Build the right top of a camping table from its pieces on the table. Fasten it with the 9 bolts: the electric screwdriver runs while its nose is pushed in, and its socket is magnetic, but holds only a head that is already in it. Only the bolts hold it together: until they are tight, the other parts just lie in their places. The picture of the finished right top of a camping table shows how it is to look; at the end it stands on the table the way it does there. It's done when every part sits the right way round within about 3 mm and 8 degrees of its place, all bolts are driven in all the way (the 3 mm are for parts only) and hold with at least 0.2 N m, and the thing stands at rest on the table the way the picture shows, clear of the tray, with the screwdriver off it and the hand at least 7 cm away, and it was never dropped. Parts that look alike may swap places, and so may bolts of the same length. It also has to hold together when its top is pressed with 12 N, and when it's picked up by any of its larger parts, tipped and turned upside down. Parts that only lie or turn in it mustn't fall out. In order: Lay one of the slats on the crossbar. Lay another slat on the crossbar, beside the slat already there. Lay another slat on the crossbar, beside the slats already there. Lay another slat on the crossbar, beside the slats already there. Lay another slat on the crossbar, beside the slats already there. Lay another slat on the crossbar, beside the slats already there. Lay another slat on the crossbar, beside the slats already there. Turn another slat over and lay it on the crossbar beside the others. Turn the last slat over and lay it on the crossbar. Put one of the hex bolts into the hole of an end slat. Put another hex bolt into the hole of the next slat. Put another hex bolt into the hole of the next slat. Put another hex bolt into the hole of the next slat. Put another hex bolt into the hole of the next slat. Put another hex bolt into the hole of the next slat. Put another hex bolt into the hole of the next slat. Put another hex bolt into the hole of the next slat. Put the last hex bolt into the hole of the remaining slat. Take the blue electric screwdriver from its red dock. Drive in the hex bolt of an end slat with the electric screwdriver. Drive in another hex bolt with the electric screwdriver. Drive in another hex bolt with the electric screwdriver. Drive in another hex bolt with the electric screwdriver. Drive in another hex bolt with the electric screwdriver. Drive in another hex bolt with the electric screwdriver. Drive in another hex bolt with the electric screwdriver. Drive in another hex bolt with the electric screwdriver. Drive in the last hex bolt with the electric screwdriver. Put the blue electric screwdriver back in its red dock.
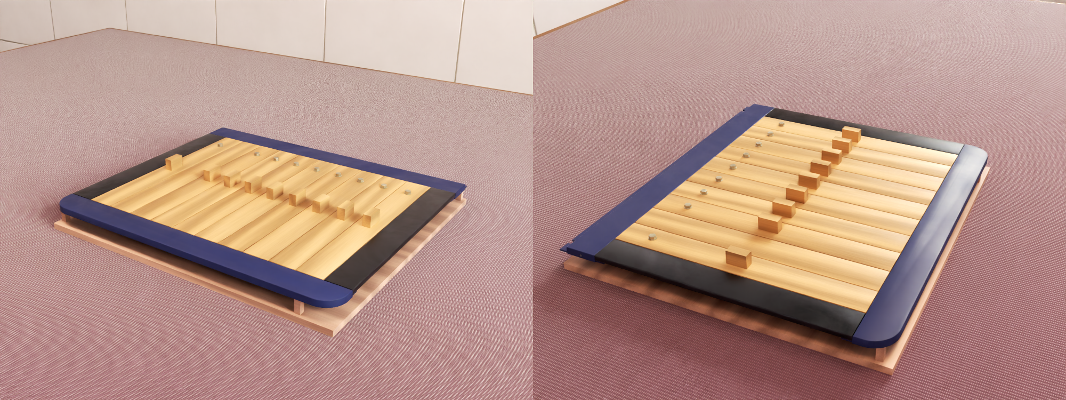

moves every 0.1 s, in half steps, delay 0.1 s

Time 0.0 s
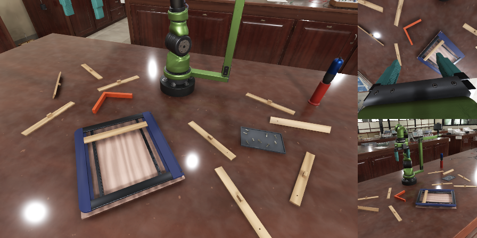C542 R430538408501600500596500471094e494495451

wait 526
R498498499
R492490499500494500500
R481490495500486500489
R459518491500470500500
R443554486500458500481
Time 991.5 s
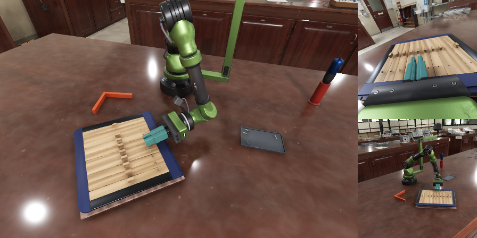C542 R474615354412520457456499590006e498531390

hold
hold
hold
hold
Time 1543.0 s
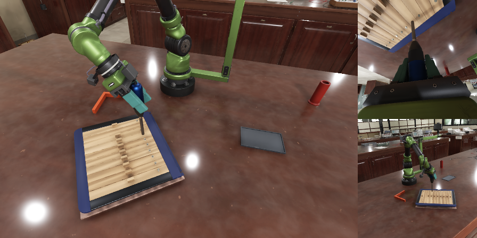C542 R476588365557582495509499600040e476504429

hold
hold
R502508501
hold
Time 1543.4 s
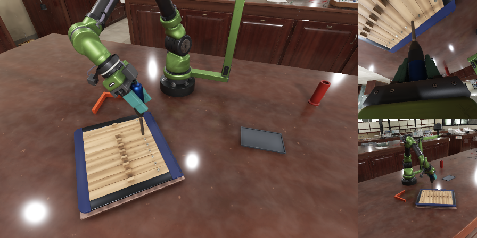C542 R476588365557582495509500600040e476504429

hold
R502508501
hold
hold
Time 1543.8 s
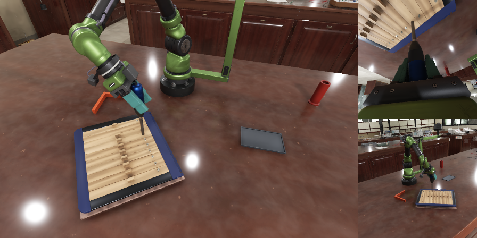C542 R476588366557582495509500600040e476504429

hold
R500508500
hold
hold
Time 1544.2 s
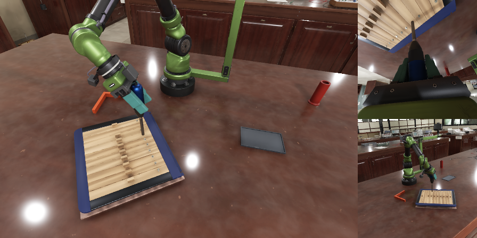C542 R476588365557582495509499600040e476504429

hold
hold
hold
R500508500
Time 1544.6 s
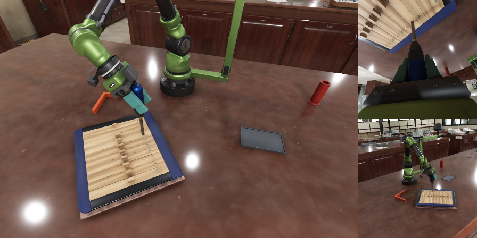C542 R476589365557582495509499600040e476504428

hold
hold
hold
R502508501
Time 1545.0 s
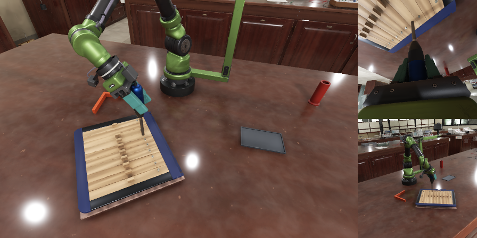C542 R476589366557582496508499600040e475504428

hold
hold
hold
hold
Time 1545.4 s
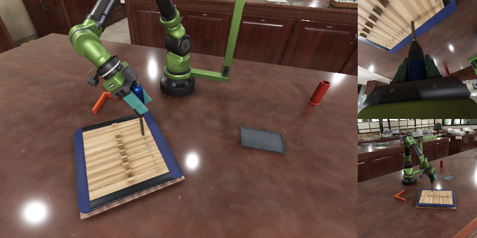C542 R476589366557582495509500600040e476504428

hold
hold
hold
hold
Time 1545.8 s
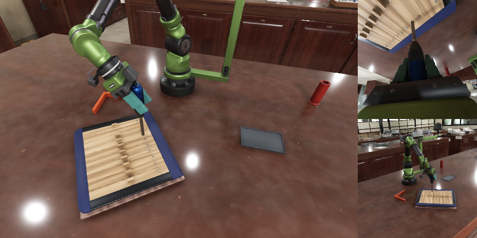C542 R476589365557582495509500600040e476504428

hold
hold
hold
R500504500
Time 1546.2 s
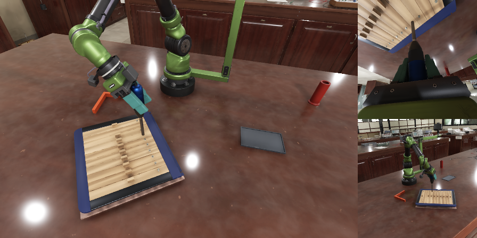C542 R476589365557582495509500600040e476504428

R500500500
R500498500500496500500
R502498501500494500500
R501494503500494500500
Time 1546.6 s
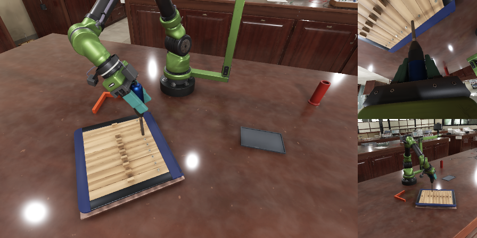C542 R476588365557582497507499600040e476504428

R501486503
R502480501
R500486500
R500494500
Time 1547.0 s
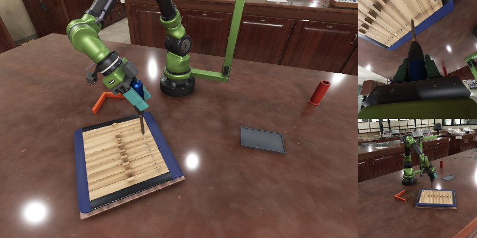C542 R477585366557582497505499600040e476504429

hold
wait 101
R502498488
R508498473
R511498466
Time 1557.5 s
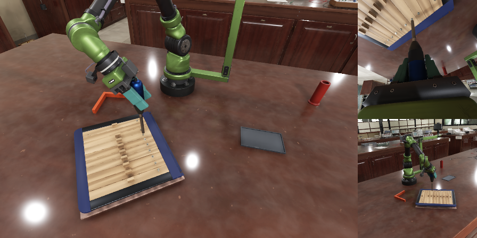C542 R477585365557582497505499600040e476504429

R509500469
R507502481
R503504492
R498506499
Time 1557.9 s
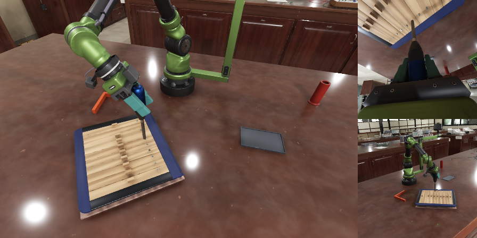C542 R479586359557582498505499600040e475506425

R497506501
R499510502
R499512502
R499512502
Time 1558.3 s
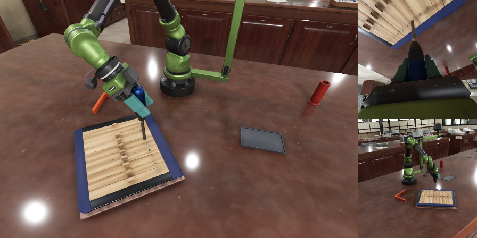C542 R479586359558582498505499600040e475506425

hold
R501506503
R502500505
R504498506
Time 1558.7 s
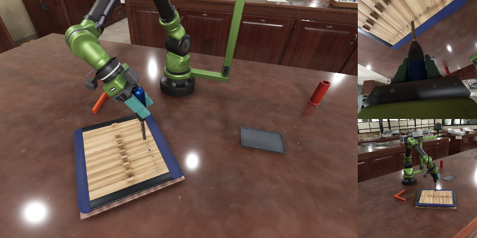C542 R479587359558582497505499600040e475506425

R503496503
hold
hold
R500500500
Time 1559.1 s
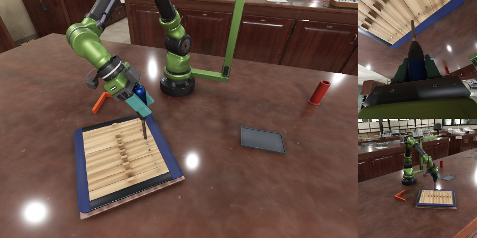C542 R479586360558582498505499600040e475506425

R500504500
R500506500
R500508500
R500508500
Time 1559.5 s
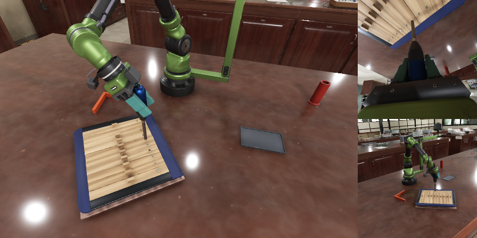C542 R479586360557582498505499600040e475506425

R497510501
R497510501
R497510501
hold
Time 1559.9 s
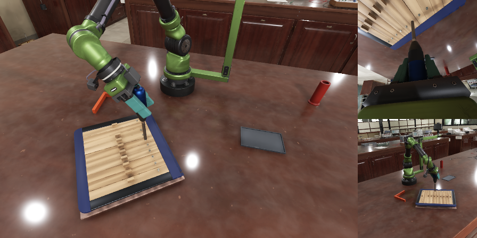C542 R479587360557582498505499600040e475506425

hold
hold
R502508501
hold
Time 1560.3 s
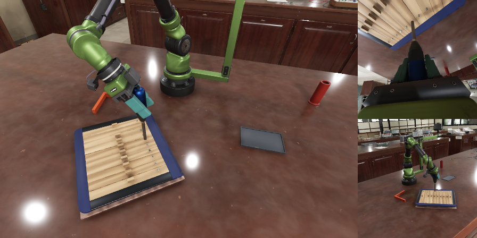C542 R479587360557582498505499600040e475506425

hold
hold
R500508500
hold
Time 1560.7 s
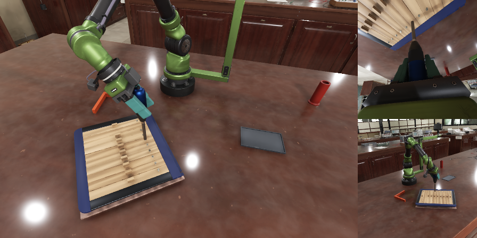C542 R479588360557582498505499600040e475506425

hold
R502508501
hold
hold
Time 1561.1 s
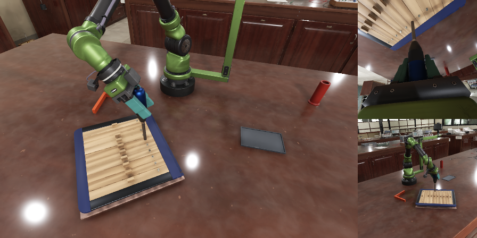C542 R479588359557582498505499600040e475506424

R500508500
hold
hold
R502508501
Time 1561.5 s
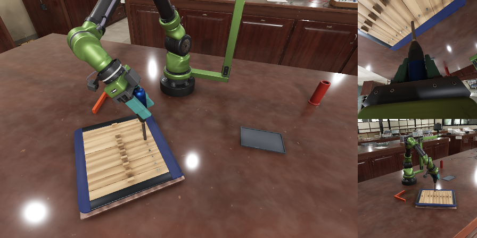C542 R479588359557582498505499600040e475506424

hold
hold
R500508500
hold
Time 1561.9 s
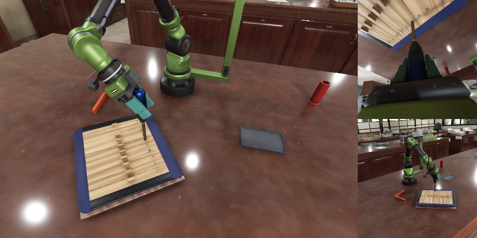C542 R479588360557582498505499600040e475506424

hold
R502508501
hold
R502508501
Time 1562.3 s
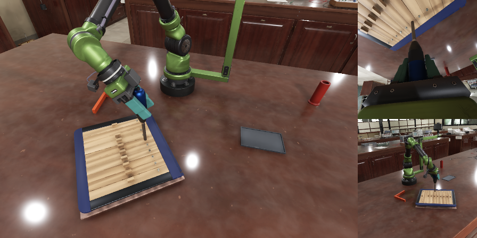C542 R479588359557582498505499600040e474506424

hold
hold
hold
R502508501
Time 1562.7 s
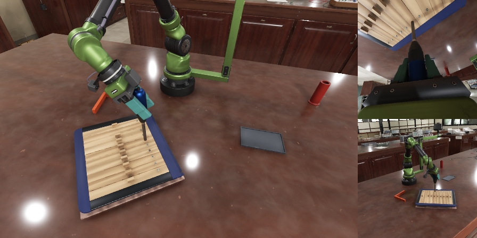C542 R479589360557582498505499600040e475506424

hold
R500508500
hold
hold
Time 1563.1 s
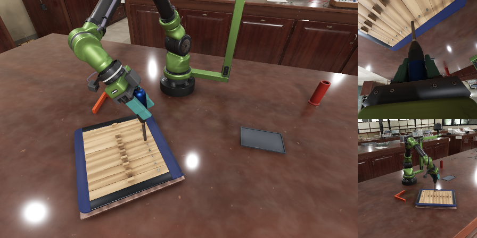C542 R479589360557582498505499600040e475506424

R502508501
hold
hold
hold
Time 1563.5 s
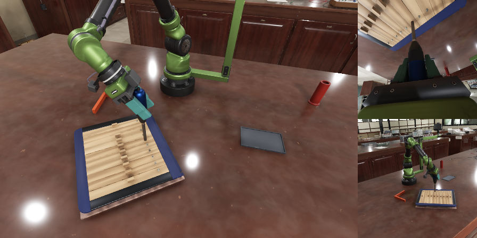C542 R479589360557582498505499600040e474506424

hold
hold
hold
hold
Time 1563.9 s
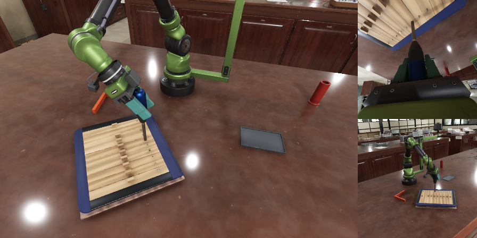C542 R479589360557582498505499600040e474506424

R502506501
R502502501
R502498501498496499500
R501498503499494497500
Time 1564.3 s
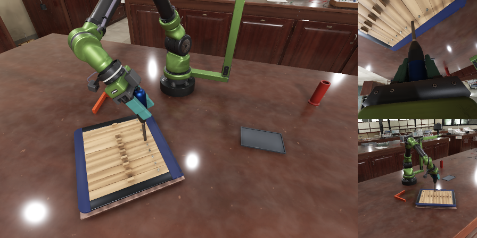C542 R479588360557582498505499600040e475506424

R502496501499494497500
R502488501
R502480501
R502482501
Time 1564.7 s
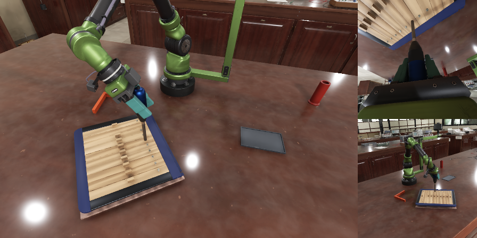C542 R479587360557582499502500600040e475506424

hold
hold
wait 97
R501498498
R505498487
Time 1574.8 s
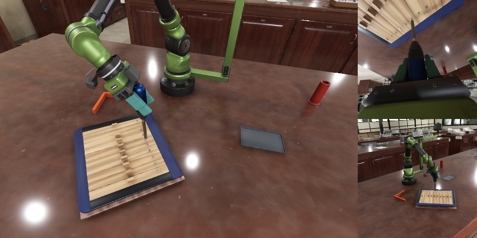C542 R479585360558581499502500600040e475506425

R509496476
R508498471
R507500475
R504502484
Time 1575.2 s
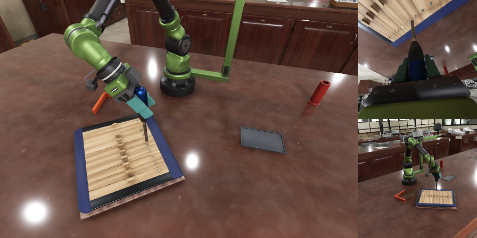C542 R481585356558581499502499600040e474507423

R502504494
R500506500
R498506499
R498506499
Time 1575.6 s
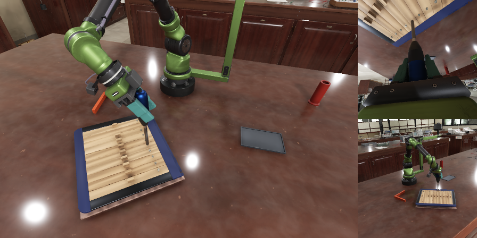C542 R481586354558581499502500600040e474508421

R500506500
R499506502499500502500
hold
R500500500
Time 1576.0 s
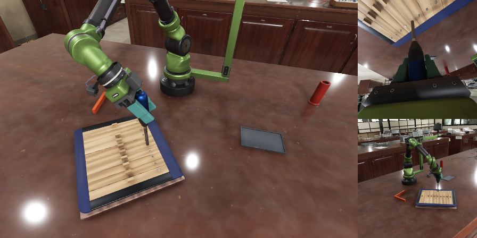C542 R481587354558581499502500600040e474508421

R500496500
R500496500
R500492500
hold
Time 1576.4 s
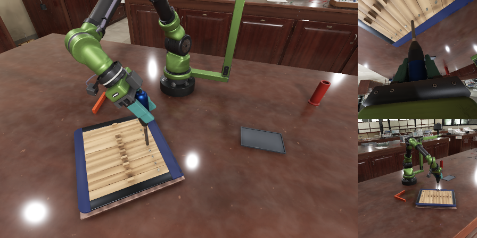C542 R481587354558582499502500600040e474508421

R500494500
R500502500
R500504500
R500504500
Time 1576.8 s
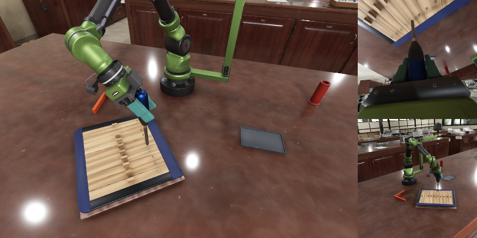C542 R481586354558582499502500600040e474508421

R500504500
R500504500
R500508500
hold
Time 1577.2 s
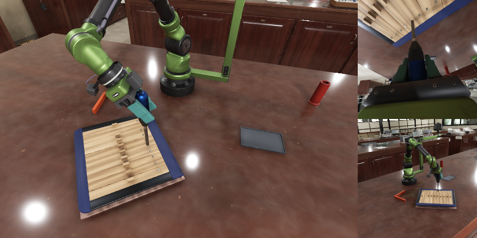C542 R482587354558582499502499600040e474508421

R500508500
R499508502
hold
hold
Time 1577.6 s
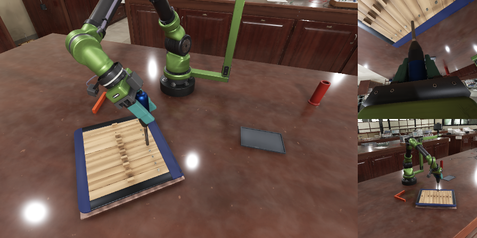C542 R482587354558582499502499600040e474508421

R500508500
hold
hold
hold
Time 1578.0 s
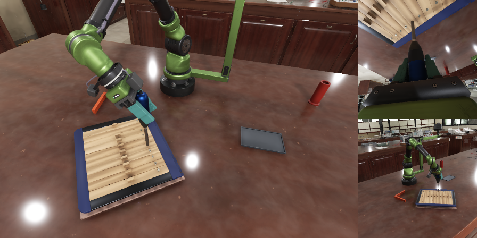C542 R482588354558582499502499600040e474508421

R500508500
hold
hold
R500508500
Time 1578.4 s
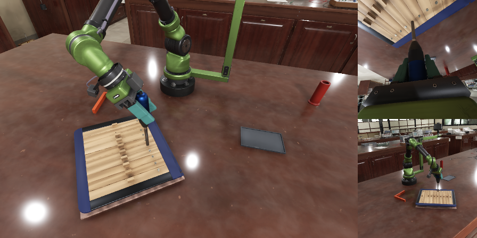C542 R482588354558582499502499600040e474508420

hold
hold
R500508500
hold
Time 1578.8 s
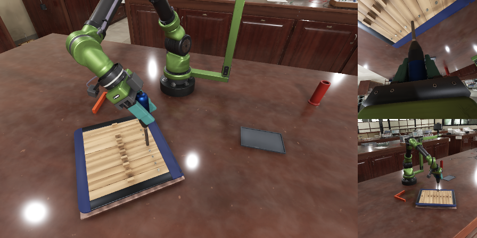C542 R482588354558582500502499600040e474509420

hold
R500508500
R499508502
hold
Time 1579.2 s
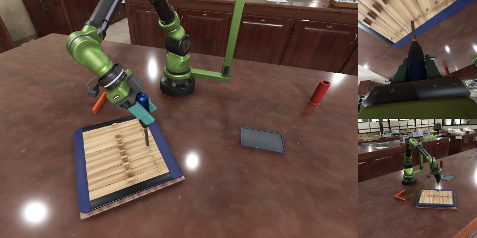C542 R482588354558582500502499600040e474509420

hold
R500508500
hold
hold
